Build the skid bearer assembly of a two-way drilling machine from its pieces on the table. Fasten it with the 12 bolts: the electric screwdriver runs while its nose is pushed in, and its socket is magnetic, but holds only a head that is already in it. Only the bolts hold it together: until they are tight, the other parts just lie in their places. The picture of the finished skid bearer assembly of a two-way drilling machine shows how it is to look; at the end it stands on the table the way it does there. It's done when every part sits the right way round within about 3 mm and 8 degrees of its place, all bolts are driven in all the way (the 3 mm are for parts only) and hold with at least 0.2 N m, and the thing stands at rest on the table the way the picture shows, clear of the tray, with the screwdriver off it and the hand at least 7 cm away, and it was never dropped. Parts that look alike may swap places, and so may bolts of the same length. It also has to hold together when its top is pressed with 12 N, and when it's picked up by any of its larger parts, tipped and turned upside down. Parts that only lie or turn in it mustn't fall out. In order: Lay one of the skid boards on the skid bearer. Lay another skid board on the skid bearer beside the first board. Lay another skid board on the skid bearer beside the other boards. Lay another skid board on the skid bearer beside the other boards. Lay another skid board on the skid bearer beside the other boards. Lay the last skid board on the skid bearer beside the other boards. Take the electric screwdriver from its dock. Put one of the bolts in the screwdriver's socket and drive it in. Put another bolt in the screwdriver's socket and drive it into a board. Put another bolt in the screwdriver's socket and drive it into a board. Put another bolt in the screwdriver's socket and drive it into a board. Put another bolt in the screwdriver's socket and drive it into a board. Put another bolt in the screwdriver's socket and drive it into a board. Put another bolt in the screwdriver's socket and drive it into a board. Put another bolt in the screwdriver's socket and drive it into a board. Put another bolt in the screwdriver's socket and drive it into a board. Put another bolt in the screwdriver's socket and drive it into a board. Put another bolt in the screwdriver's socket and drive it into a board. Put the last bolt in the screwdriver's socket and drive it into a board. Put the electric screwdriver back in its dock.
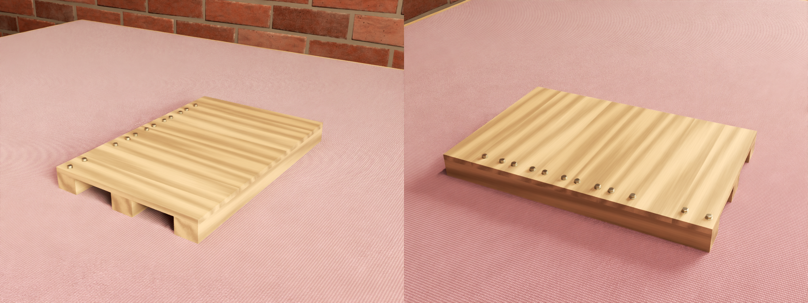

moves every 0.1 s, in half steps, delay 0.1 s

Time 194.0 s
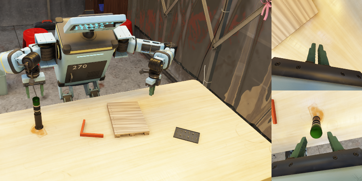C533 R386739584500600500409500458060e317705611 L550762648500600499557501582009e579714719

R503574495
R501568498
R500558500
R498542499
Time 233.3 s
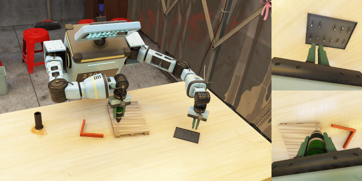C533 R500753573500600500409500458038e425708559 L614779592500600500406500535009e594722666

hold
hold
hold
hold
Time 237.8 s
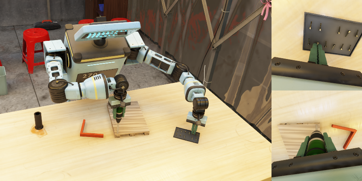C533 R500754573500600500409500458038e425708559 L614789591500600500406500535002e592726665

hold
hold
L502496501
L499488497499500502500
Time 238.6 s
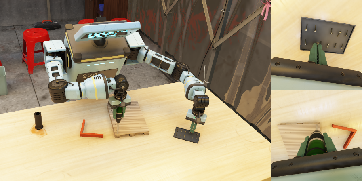C533 R500754573500600500409500458038e425708559 L610784590493600496408495538002e593725666

L461488484487508523500
L468494488489508519500
L481500493
hold
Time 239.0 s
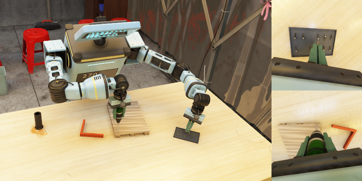C533 R500754573500600500409500458038e425708559 L602781587477597489412484545002e593726667

hold
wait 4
L498500499499500502500
R499504502 L489500495497502505500
R497502501 L478498490493506510500
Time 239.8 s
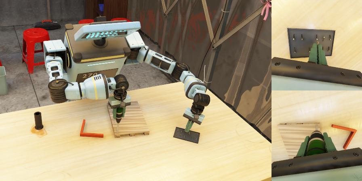C533 R500754573500600500409500458038e425708559 L601781587476596488412483545002e593726667

R493500497503500493500 L456498482486510520500
R484498492509500486500 L432496475479514530500
R476500489512500479500 L413494469471518539500
R471500487513500473500 L402488464464520545500
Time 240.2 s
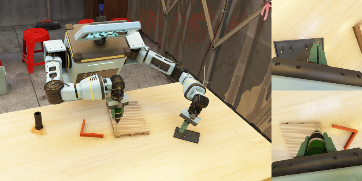C533 R498753572508600503410509458038e420709558 L590781582458588480421475555002e592729667

R469502486513500471500e414528491 L400486463462520544500e488540501
R469504486513500473500 L400486465463518542500
R476502491510500478500 L409488469466514535500
R484496492507500485500 L421488475470512526500
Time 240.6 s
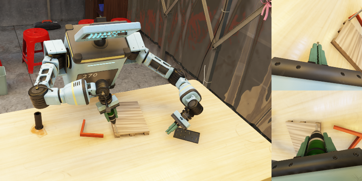C533 R492755569529595513414532460038e402716556 L568778574430563467439470573002e590738668

R493492497503500493500 L442492482479510517500
R498490499502500496500 L461496489488506508500
R499494502 L481500493495502502500
hold
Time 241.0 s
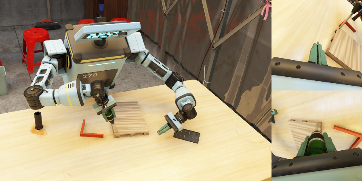C533 R490754569534593516416537461038e396718556 L557776570422550463446475581002e586744667

hold
L500500500500500500500
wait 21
L496500500
L486500496496502498500
R501496498 L469498490493504497500
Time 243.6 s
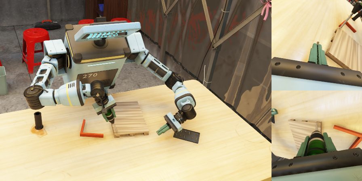C533 R490754569534593516416537461038e396718556 L556776570422550463446475581002e586745666

R502490496 L450496484489506495500
R509480495 L433496478485510493500e491504482
R522472490 L419496471482512492500
R538466480 L413494469482512492500
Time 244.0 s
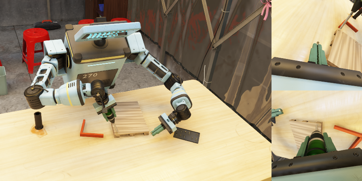C533 R491751568534593516416537461038e399717556 L544776566422550463451486586002e583746662

R553462467 L420496472484510492500
R561460460 L438496478485508493500
R565466460 L457498484491506496500
R563474463e565474508 L471498491495504497500
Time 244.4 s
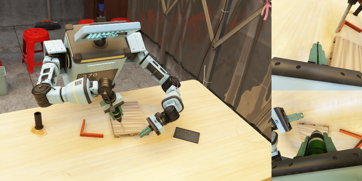C533 R503743560533593516416537461038e412712556 L528775560422550464457498590002e579749657

R551486471 L488500497
R536494479
R519502487
R505502494
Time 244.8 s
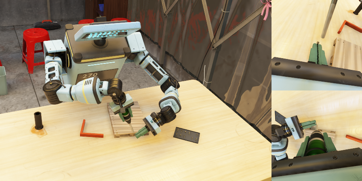C533 R513741555533593516416537461038e420709558 L525775560422551464458500591002e579749656

R501502498
hold
R500498500
L500498500
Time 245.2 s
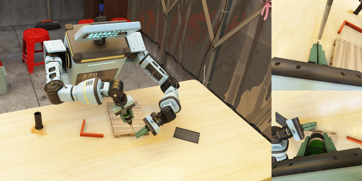C533 R514742554534593516416537461038e421710558 L525775560422550464458500591002e579749656

hold
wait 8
R502500501
R504502502
R505506503
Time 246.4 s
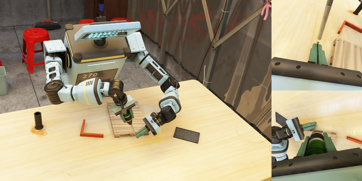C533 R514742554534593516416537461038e421710558 L525775560422550464458500591002e579749656

R504506502
R501506503
R501504503
R501504503
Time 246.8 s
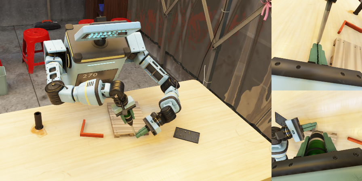C533 R515744555534593516416537461038e422711558 L525775560422550464458500591002e579749656

hold
hold
R502498501
hold
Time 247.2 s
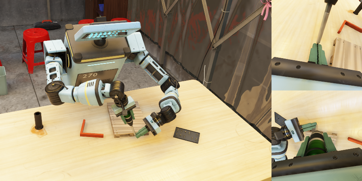C533 R515744555533593515416537461038e422711558 L526775560422551464458500591002e579749656

R501498498
hold
R498500499
R497502501495486497500
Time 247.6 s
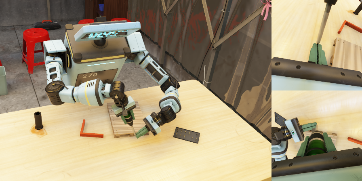C533 R515744555533593516416537461038e422711558 L526775560422551464458500591002e579749656

R499502502482450492500
R502500501469418486500e502500501
R504500502466406484500
R502500501466406484500
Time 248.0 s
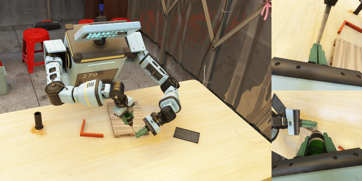C533 R515744555534593516451531418038e422711558 L526775560422551464458500591002e579748656

R500502500466406484500e501502498
R500500500471420487500
R500500500485458493500
R500498500495488497500
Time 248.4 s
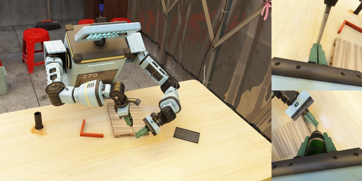C533 R515745555533593516503516401038e423712558 L526775560422551464458500591002e579749656

hold
R500500500500500500500
hold
hold
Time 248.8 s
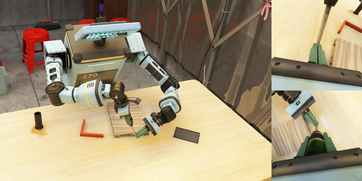C533 R515745555534593516505515401038e422712558 L526775560422551464458500591002e579749656

hold
R498498499
R498494499
R496492498
hold
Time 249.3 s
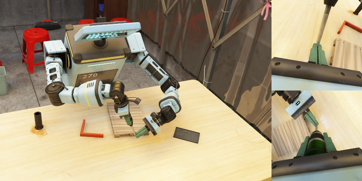C533 R515744555534593516505515401038e422712558 L525774560422550464458500591002e579749656

hold
hold
hold
hold
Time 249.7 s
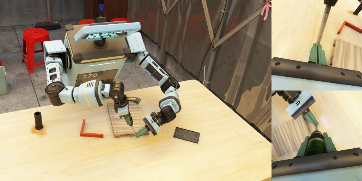C533 R515744555534593516505515401038e422712558 L525774560422550464458500591002e579749656

L502502501500500500500
hold
hold
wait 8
L501504503501500498514
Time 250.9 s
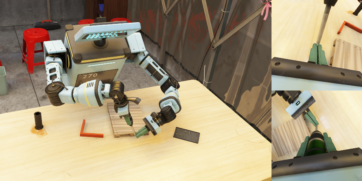C533 R515744555534593516505515401038e422712558 L525774560421550463458500591002e579749656

hold
L500500500500500500500
hold
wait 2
R499496502 L502500501
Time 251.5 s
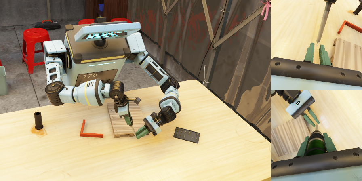C533 R514744554533593516505515401038e422712558 L526775560422550464458500591016e579749656

R497492503502502501500 L507498503499500497500
R493488506503508503500 L516496508497504492500
R485486513503520508500 L532494512494510480500
R480490524504536515500 L547498517490520465500
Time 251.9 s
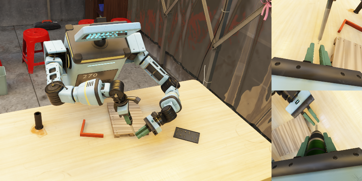C533 R513742555532593515500516401038e421710558 L528774561423553464460503592016e581747657

R473498538507552523500e498478499 L561504520487532448500e521448492
R471504548507566528500 L574508521486542436500
R468506556505576531500 L580510522488550431500
R466510559504580530500 L579512524493556429494
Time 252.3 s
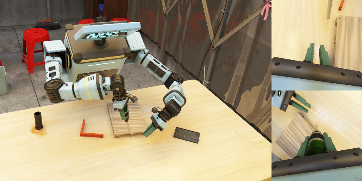C533 R508742564520598508456516412038e422706558 L542775565443578475491524597016e585736654

R469512554501576527500e514480504 L580510522498562428500
R472516546499568522500 L579508519504564434500
R478516534497552516500 L571504518508560444500
R485514524497534512500 L559500516509550456500
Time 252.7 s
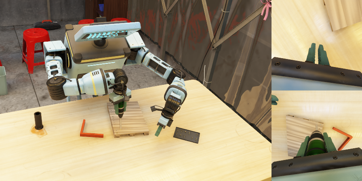C533 R502745574505600502418505443038e424704559 L558777569476597491540518590010e585729650

R492512512499518506500 L541502510507536470500e499476488
R498508504 L526502505506522483500
R500502500 L512500503503510493500
L502500501
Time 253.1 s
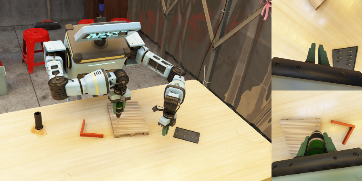C533 R500749577500600500409500458038e425704559 L568778572499600500567500575010e584724647

hold
L500500500500500500500
hold
hold
hold
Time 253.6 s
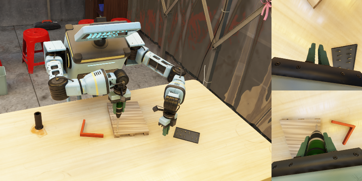C533 R500748577500600500410500457038e425704559 L568778572499600500567500574010e584724647

hold
hold
hold
hold
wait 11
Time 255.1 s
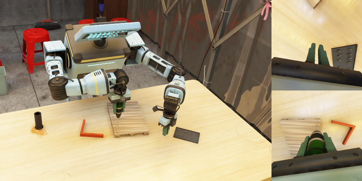C533 R500748577500600500410500457038e425704559 L568778572499600500567500574010e584724647

R499498502
R495502506
R491504509
R495504506
R498502504
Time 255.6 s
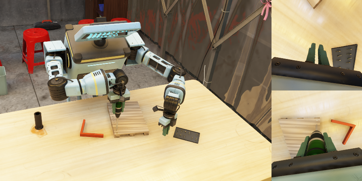C533 R498749579500600500410500457038e424705559 L568778572499600500567500574010e584724647

R499502502
R500504500
R500504500
R500506500
hold
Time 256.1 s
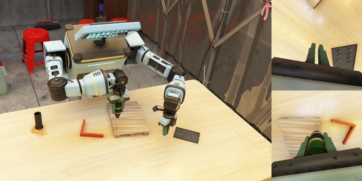C533 R498750579500600500410500457038e424705559 L568778572499600500567500574010e584724647

hold
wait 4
R499502497
R499500497
R497500497
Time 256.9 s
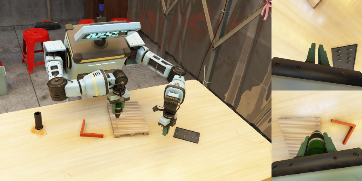C533 R498750578500600500410500457038e424705559 L568778572499600500567500574010e584724647

hold
hold
R499498502
R501500503
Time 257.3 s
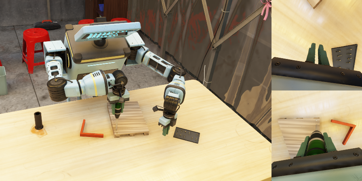C533 R498750578500600500410500457038e424706558 L568778572499600500567500574010e584724647

R502502501
hold
hold
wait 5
L504500502500504500500
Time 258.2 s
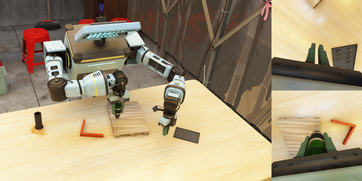C533 R498751579500600500410500457038e424706559 L568778572499600500567500574010e584724647

R500500500 L514502504500516500500
R499504502 L527502508500530500500
R500506500 L547504513500548500500
R500506500 L565504517500566500500
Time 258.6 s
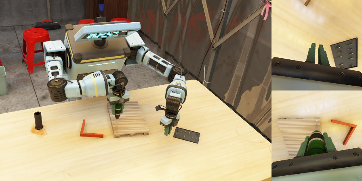C533 R498752579500600500410500457038e424706559 L572778573499600500578500562010e585723648

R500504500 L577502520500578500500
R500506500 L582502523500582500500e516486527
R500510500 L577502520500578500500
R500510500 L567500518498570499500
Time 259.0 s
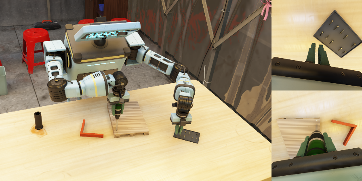C533 R498752579500600500410500457038e424707559 L589779577499600500600501509010e589722654

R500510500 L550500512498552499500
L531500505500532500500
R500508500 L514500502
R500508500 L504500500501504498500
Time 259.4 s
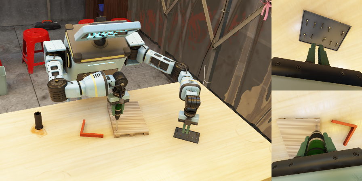C533 R498753579500600500410500457038e424707559 L598779580499600500597501476010e590721656

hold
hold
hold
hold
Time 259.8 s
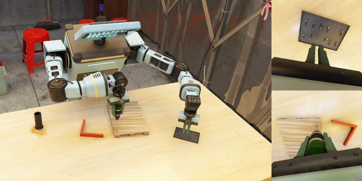C533 R498753579500600500410500457038e424707559 L598779580500600500597500475010e590721656

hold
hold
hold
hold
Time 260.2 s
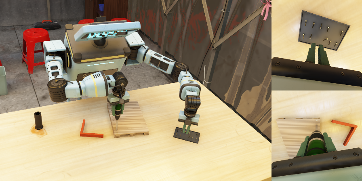C533 R498753579500600500410500457038e424707559 L598779580500600500597500475010e590721656

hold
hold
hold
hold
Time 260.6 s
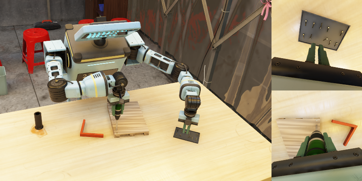C533 R498753579500600500410500457038e424707559 L598779580500600500597500475010e590721656

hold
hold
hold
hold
